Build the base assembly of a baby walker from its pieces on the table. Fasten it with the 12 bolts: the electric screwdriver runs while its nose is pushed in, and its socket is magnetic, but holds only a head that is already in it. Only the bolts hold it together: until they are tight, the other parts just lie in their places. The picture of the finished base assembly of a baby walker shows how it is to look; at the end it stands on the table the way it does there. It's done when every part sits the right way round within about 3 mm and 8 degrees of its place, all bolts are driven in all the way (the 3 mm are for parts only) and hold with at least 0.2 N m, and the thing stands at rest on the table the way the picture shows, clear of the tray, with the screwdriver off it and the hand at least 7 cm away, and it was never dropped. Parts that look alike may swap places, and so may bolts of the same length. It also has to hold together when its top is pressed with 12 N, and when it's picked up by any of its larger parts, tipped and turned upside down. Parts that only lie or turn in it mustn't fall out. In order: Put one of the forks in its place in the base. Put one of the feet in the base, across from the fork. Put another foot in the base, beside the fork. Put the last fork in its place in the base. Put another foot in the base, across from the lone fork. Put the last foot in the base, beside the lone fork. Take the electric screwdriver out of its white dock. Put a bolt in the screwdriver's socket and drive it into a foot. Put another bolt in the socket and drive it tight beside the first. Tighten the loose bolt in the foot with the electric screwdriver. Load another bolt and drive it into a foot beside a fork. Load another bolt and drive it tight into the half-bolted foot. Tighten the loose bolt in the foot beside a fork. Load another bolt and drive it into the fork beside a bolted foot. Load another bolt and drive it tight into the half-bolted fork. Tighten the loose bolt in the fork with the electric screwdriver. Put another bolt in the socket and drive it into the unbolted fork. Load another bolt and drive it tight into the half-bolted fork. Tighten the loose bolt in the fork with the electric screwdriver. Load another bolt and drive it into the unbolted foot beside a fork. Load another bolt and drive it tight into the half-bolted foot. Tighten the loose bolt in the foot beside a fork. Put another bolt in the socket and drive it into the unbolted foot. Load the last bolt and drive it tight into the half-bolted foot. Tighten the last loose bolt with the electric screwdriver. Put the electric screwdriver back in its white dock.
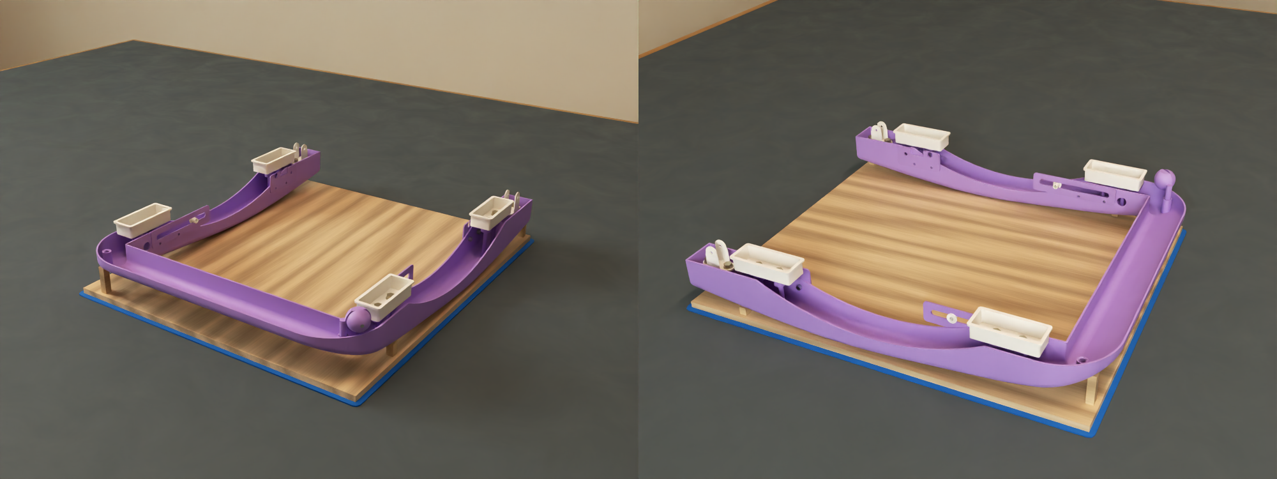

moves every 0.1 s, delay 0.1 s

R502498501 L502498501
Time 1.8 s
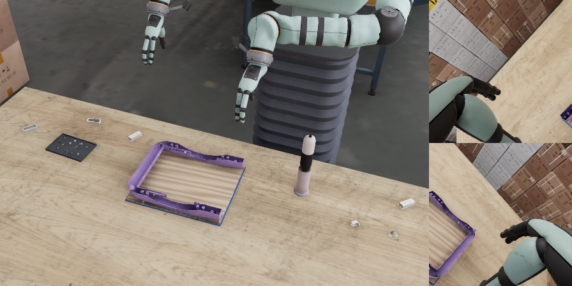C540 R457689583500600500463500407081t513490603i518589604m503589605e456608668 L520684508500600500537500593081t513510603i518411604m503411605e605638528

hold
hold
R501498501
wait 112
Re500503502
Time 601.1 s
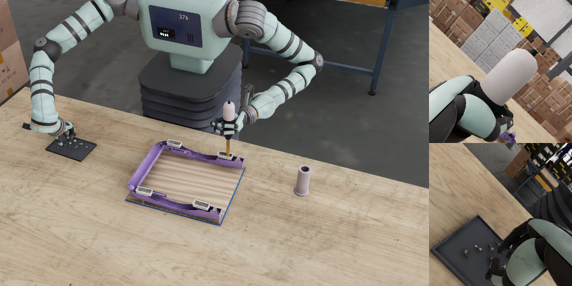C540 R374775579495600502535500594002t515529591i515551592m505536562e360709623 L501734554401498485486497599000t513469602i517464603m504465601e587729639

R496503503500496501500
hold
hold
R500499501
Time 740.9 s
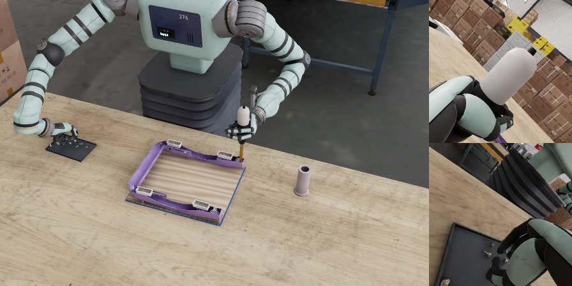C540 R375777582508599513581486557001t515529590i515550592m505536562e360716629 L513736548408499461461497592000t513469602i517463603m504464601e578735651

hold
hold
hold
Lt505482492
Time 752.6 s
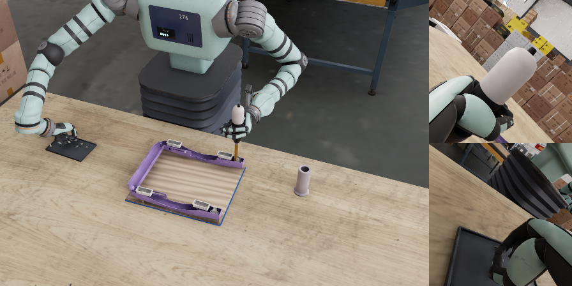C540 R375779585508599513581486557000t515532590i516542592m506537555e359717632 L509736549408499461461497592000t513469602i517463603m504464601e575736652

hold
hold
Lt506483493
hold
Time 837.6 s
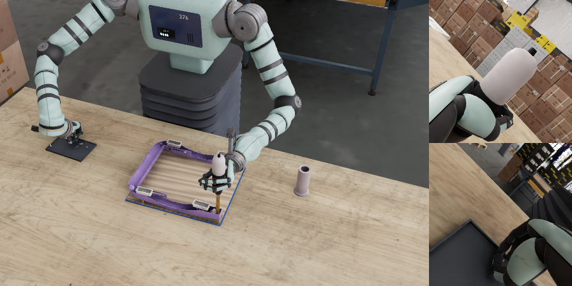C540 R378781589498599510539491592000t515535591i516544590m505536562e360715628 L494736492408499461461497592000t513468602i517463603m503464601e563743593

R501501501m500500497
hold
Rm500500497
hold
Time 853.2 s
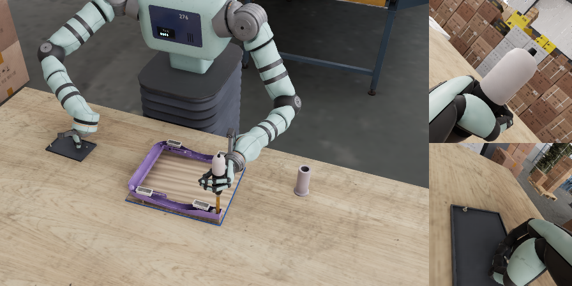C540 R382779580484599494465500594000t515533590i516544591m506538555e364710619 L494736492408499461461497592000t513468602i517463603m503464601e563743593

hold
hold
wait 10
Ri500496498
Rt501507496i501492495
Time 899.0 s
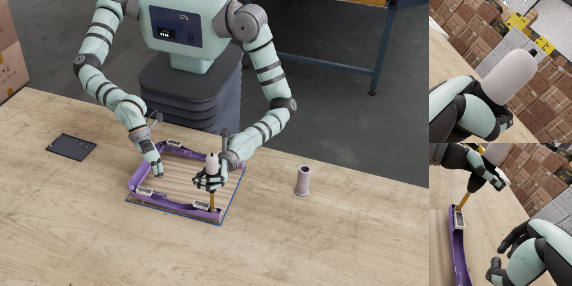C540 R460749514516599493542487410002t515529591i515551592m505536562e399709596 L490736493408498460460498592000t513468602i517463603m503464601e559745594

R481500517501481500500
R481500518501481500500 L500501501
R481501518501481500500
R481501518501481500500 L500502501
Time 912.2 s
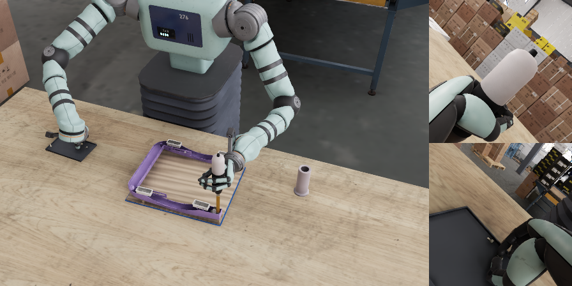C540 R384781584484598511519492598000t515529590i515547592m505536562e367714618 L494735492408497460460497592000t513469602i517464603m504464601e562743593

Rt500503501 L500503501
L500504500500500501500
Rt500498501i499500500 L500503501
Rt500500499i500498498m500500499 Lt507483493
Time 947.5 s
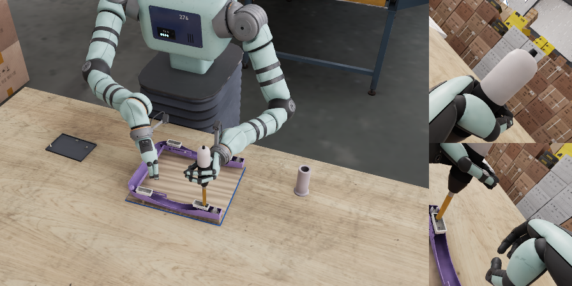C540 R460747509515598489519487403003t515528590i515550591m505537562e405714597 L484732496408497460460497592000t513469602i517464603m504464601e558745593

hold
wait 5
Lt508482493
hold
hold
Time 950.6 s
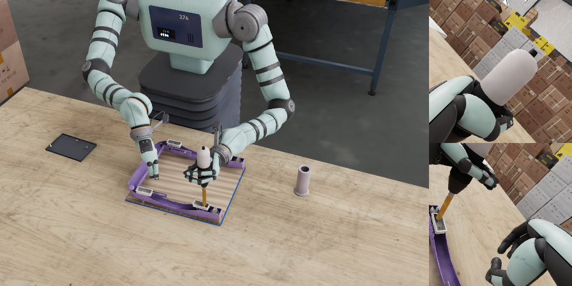C540 R460747509515598489519487403003t515528590i515550591m505537562e405714597 L484732496408497460460497592000t513469602i517464603m504464601e557745593

hold
hold
hold
L499498500
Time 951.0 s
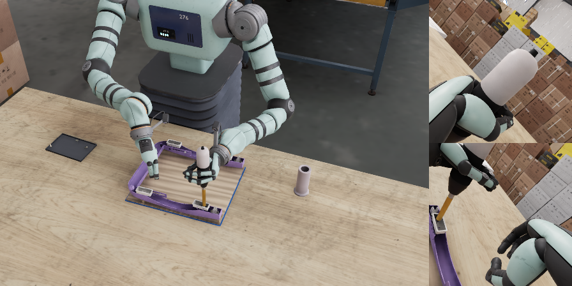C540 R460746510515598489519487403003t515528590i515550591m505537562e406714597 L484732496408498460460497592000t513469602i517464603m504464601e557746593

hold
Lt507482492
L499499501
hold
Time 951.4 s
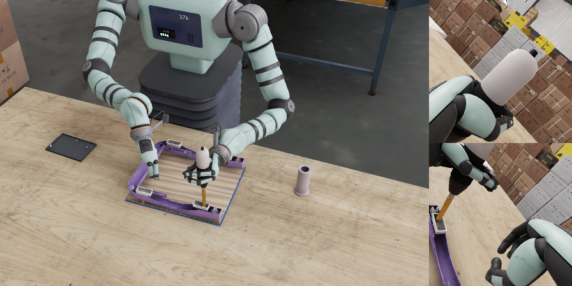C540 R460746509515598489519487403003t515528590i515550591m505537562e406714597 L483732496408498460460497592000t513469602i517464603m504464601e557745592

L499499502t507482493
hold
hold
hold
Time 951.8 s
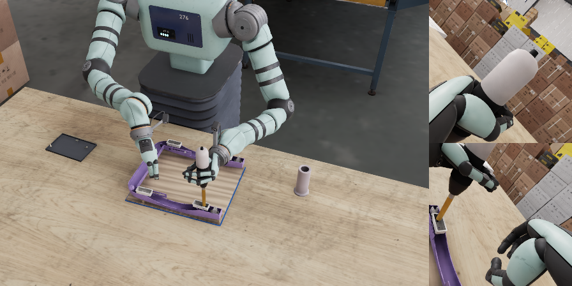C540 R459746510515598489519487403003t515528590i515550591m505537562e406714597 L483733496408498460460497592000t513469602i517464603m504464601e557746592

hold
L500499501
hold
hold
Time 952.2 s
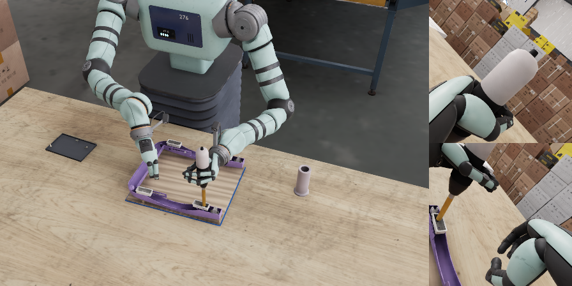C540 R460746510515598489519487403003t515528590i515550591m505537562e406714597 L483733496408498460460497592000t513469602i517464603m504464601e557746592

L499499501
Li498520487
hold
hold
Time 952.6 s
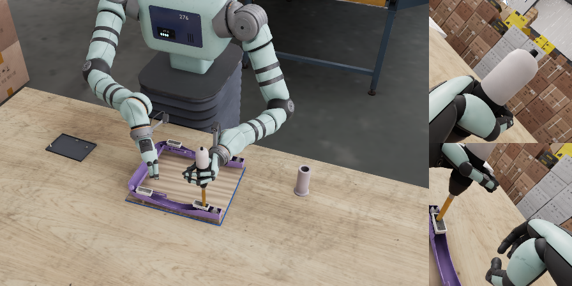C540 R459746510515598489519487403003t515528590i515550591m505537562e406714597 L483733496408498460460497592000t513469602i517464603m504464601e557746592

hold
hold
hold
hold
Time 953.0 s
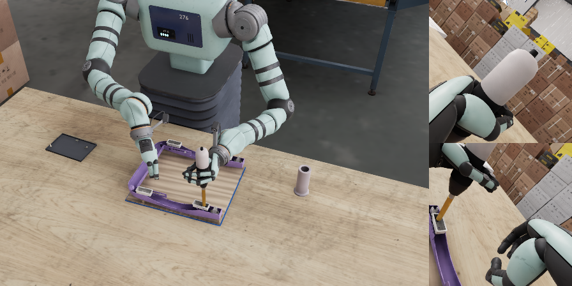C540 R460746510515598489519487403003t515528590i515550591m505537562e406714597 L483733496408498460460497592000t513469602i517463603m504464601e557746592

hold
hold
hold
hold
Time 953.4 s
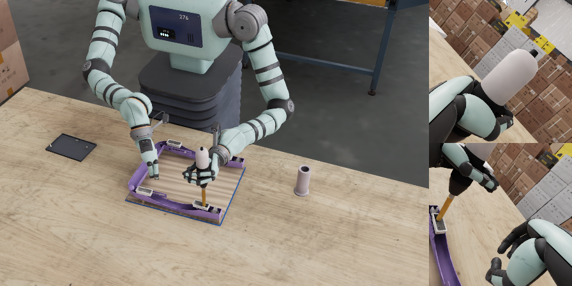C540 R460746510515598489519487403003t515528590i515550591m505537562e406714597 L483733496408498460460497592000t513469602i517463603m504464601e557746592

hold
hold
hold
hold
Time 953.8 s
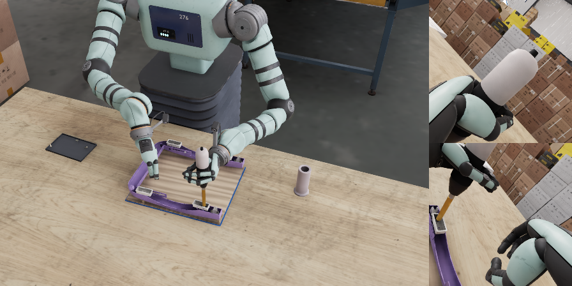C540 R460746510515598489519487403003t515528590i515550591m505537562e406714597 L483733496408498460460497592000t513469602i517463603m504464601e557746592

hold
hold
hold
hold
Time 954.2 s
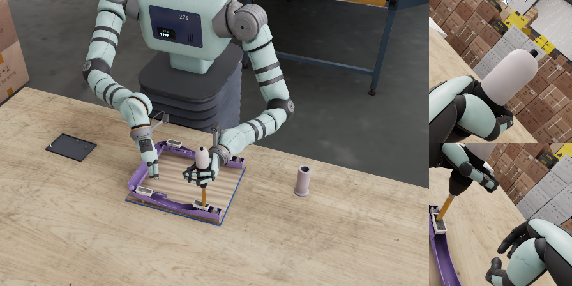C540 R459746510515598489519487403003t515528590i515550591m505537562e406714597 L483733496408498460460497592000t513469602i517463603m504464601e557746592

hold
hold
hold
hold
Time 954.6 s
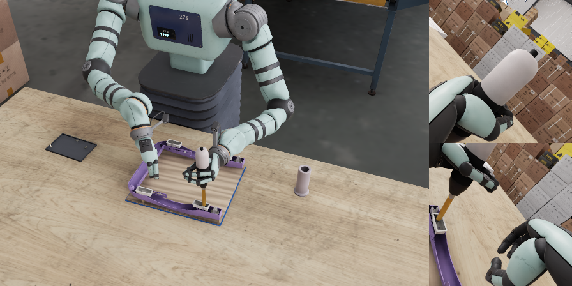C540 R460746510515598489519487403003t515528590i515550591m505537562e406714597 L483733496408498460460497592000t513469602i517463603m504464601e557746592

L500497501
hold
L499497501
hold
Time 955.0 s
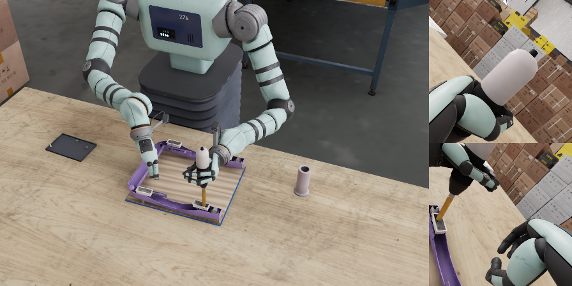C540 R460747509515598489519487403003t515528590i515550591m505537562e406714597 L483732496408498460460497592000t513469602i517463603m504464601e557745592

hold
L500497502
hold
hold
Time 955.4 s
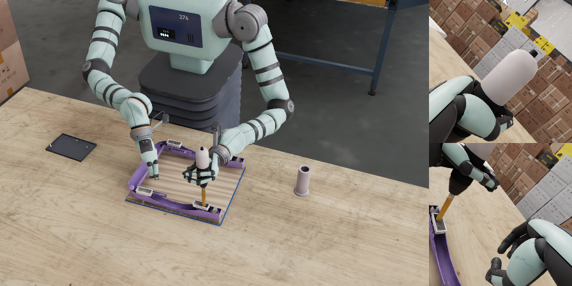C540 R459746509515598489519487403003t515528590i515550591m505537562e406714597 L483732496408498460460497592000t513469602i517463603m504464601e557746593

L499497501
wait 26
L500497502
hold
L501497502
hold
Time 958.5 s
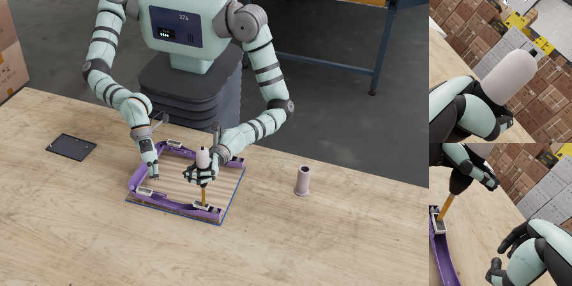C540 R460747509515598489519487403003t515528590i515550591m505537562e405714597 L483732496408497460460497592000t513469602i517463603m504464601e557746593

hold
hold
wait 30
L500498502
L500499502
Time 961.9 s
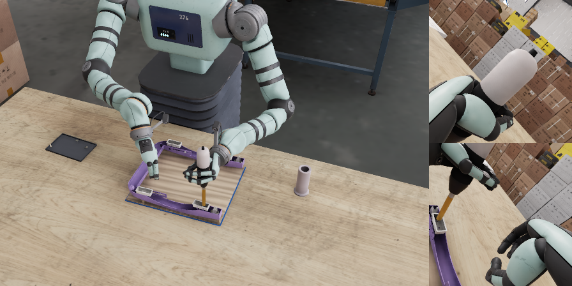C540 R460747509515598489519487403003t515528590i515550591m505537562e405714597 L484732496408497460460497592000t513469602i517463603m504464601e557746593

L500500502
L499499502
hold
hold
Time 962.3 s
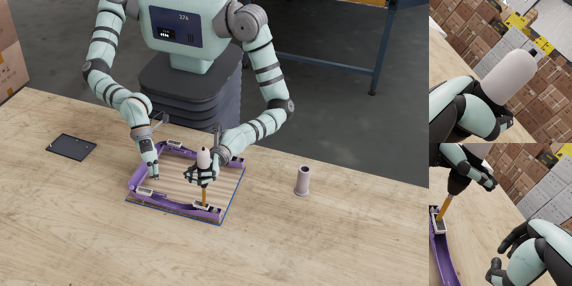C540 R460747509515598489519487403003t515528590i515550591m505537562e405714597 L484733496408497460460497592000t513469602i517463603m504464601e557746593

hold
L498497501t506482493
hold
L499498501
L499499501
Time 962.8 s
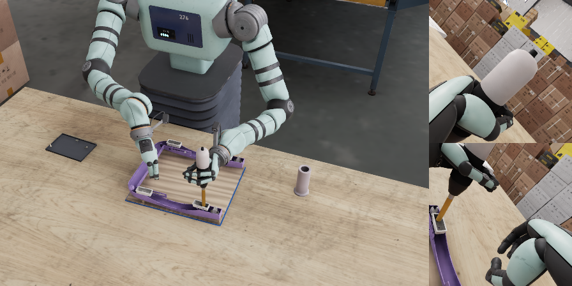C540 R460747509515598489519487403003t515528590i515550591m505537562e405714597 L483733496408497460460497592000t513468602i517463603m504464601e557746593

hold
hold
hold
hold
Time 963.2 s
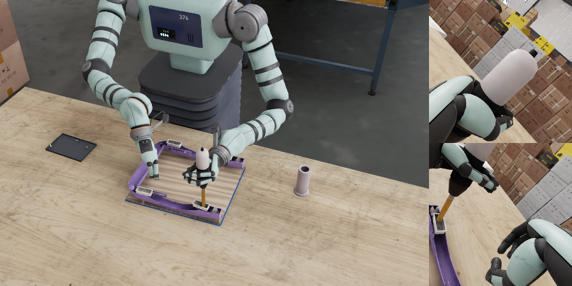C540 R460747509515598489519487403003t515528590i515550591m505537562e405714597 L483733496408497460460497592000t513468602i517463603m504464601e556746593

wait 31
L499498501
L498499502
L496501503
L496501503
hold
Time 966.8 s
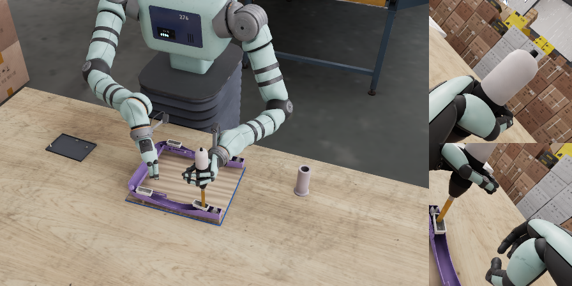C540 R460746509515598489519487403003t515528590i515550591m505537562e405714597 L482733496408497460460497592000t513468602i517463603m504464601e556746593

L500500501
L502499500
L502499500
L502499501
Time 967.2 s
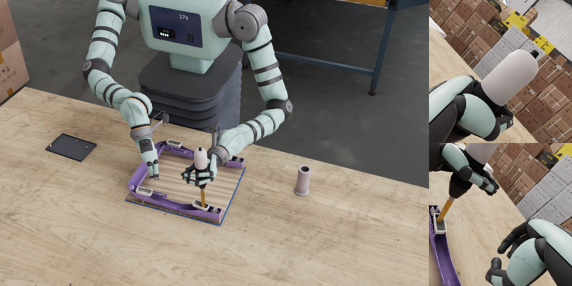C540 R460746510515598489519487403003t515528590i515550591m505537562e406714597 L482733496408498460460497592000t513468602i517463603m504464601e556746593

L501499501
hold
hold
hold
hold
hold
hold
hold
Lt507482492
hold
hold
Lt507483493
hold
hold
hold
hold
hold
Li498521486
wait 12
L500498501
hold
L499497501
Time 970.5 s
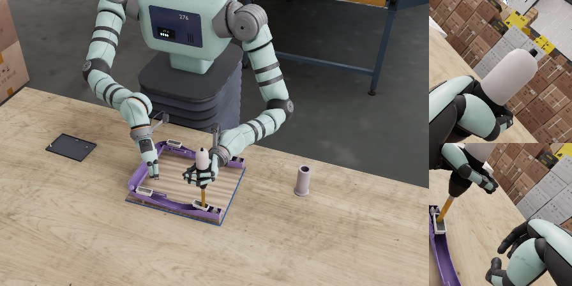C540 R460746509515598489519487403003t515528590i515550591m505537562e406714597 L483733496408498460460497592000t513468602i517463603m503464601e556746593

hold
hold
L500497502
hold
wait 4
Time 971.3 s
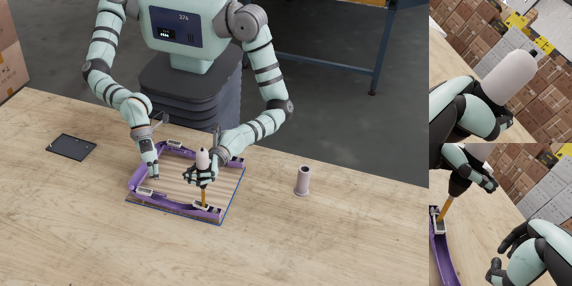C540 R460747509515598489519487403003t515528590i515550591m505537562e405714597 L483733496408497460460497592000t513468602i517463603m503464601e556746593

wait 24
L499497501
L499497502e502497496
hold
hold
hold
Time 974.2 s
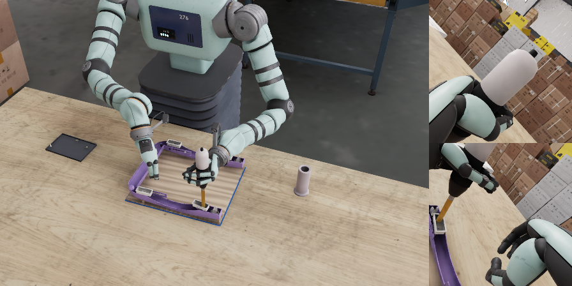C540 R460747509515598489519487403003t515528590i515550591m505537562e406714597 L483733496408497460460497592000t513468602i517463603m503464601e557746593

L499497501
hold
hold
hold
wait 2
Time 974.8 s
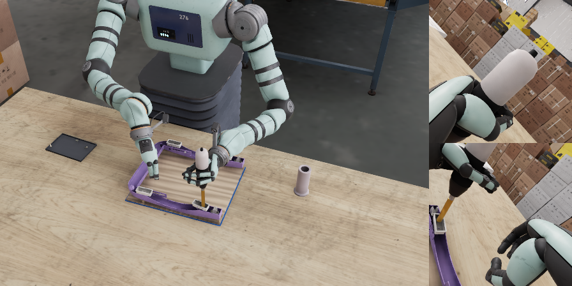C540 R460747509515598489519487403003t515528590i515550591m505537562e406714597 L483733496408497460460497592000t513468602i517463603m503464601e557746593

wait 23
L499499502
L498501503
L498501503
hold
L500499501
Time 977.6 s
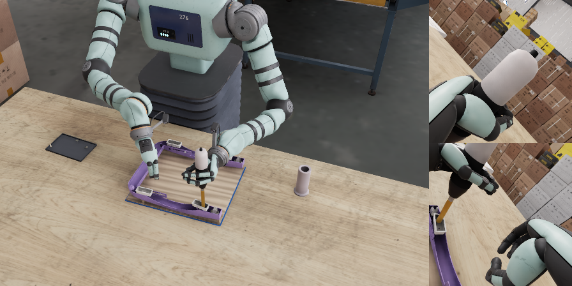C540 R459746510515598489519487403003t515528590i515550591m505537562e406714597 L482733496408498460460497592000t513468602i517463603m503464601e556746593

L500498499
L500498500
hold
hold
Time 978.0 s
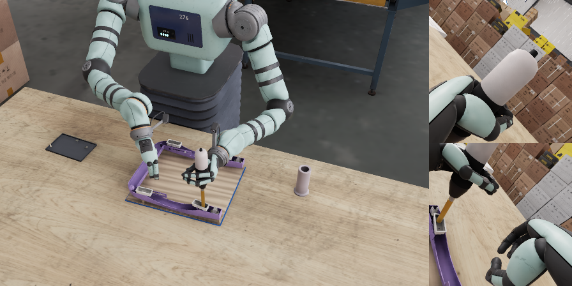C540 R460747509515598489519487403003t515528590i515550591m505537562e406714597 L483734496408498460460497592000t513468602i517463603m503464601e556746593

hold
hold
hold
hold
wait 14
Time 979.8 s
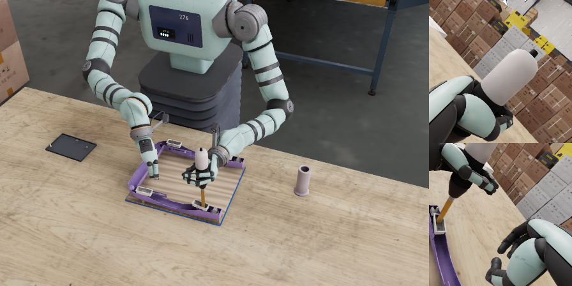C540 R460746509515598489519487403003t515528590i515550591m505537562e406714597 L483734496408498460460497592000t513468602i517463603m503464601e556746593

hold
hold
hold
hold
hold
hold
hold
hold
hold
hold
hold
hold
Li498522485
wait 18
R499498502500499500500
R497498504500497500500 L500499501
R494499507500495499500
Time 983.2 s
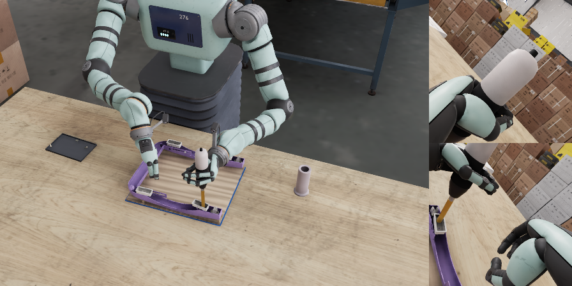C540 R459746510515598490520487403003t515528590i515550591m505537562e405714598 L483734496408498460460497592000t513468602i517463603m503464601e556746593

R491499511500492499500 L500500502
R487499514500488500500 L500501502
R484500518500485499500 L499501501499500501500
R482501521501483499500 L499502501
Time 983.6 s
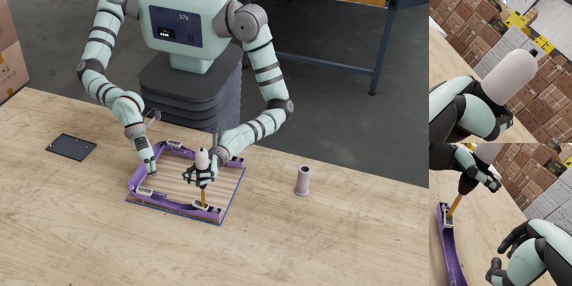C540 R456747514516598491531486406003t515528590i515550591m505537562e399716600 L483734496408498460461497592000t513468602i517463603m503464601e557746593

R481502522501481499500 L500503501500500501500
R481501521501481499500
R481502521501481499500 L500502501
R481502521501481499500
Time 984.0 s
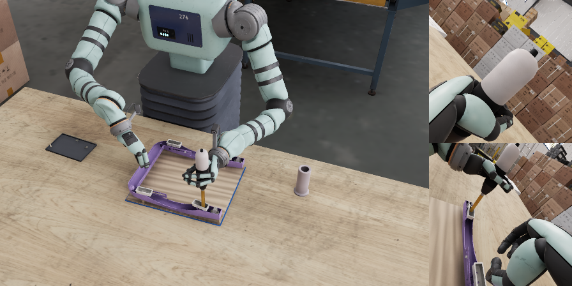C540 R448748523519598496555486418003t515528590i515550591m505537562e388718605 L483735496408498461461497592000t513468602i517463603m503464601e556746593

R480504521501482499500
R480504521501482500500 L500501501
R480505521501481500500
R480506521501481499500 L500501501
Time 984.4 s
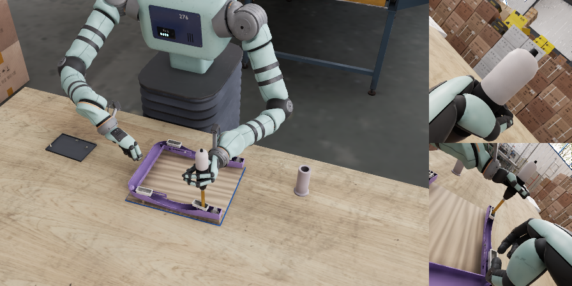C540 R440750532520598502575486436003t515528590i515550591m505537562e381719610 L483735496408498461461497592000t513468602i517463603m503464601e556746593

R481506521502481499500
R481506521502481500500
R481507521501481500500 L500501501
R481507522501482499500
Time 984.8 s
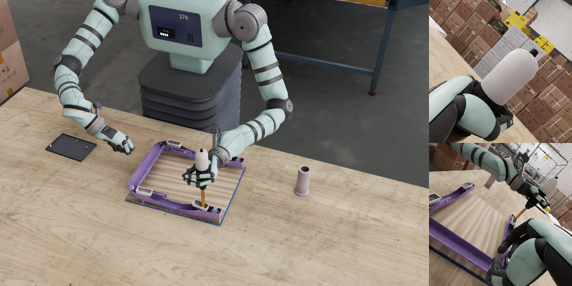C540 R431753542519598509590486460003t515528590i515550591m505537562e377719613 L483735496408498460461497592000t513468602i517463603m503464601e556746593

R481507523501482499500
R481507522501481500500
R481508521501481500500
R481508521501481500500 L500500500
